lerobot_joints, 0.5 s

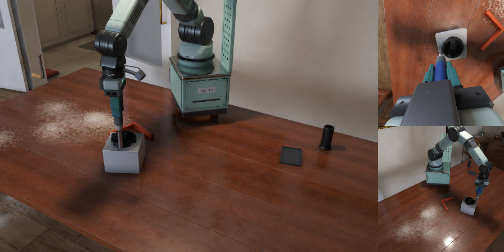R joints -45 41 3 86 -3 54 67, 370 373 246, -1 -1 -100, -30 -96 1, 30. Camera 419 1519 820, -21 -85 -49, -97 24 1
{"j1.pos": -45.3, "j2.pos": 40.8, "j3.pos": 3.3, "j4.pos": 85.9, "j5.pos": -2.7, "j6.pos": 53.9, "j7.pos": 66.6, "grip.pos": 31}

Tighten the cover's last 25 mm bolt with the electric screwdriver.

{"j1.pos": -45.1, "j2.pos": 41.6, "j3.pos": 3.4, "j4.pos": 86.7, "j5.pos": -2.4, "j6.pos": 51.8, "j7.pos": 66.4, "grip.pos": 0}
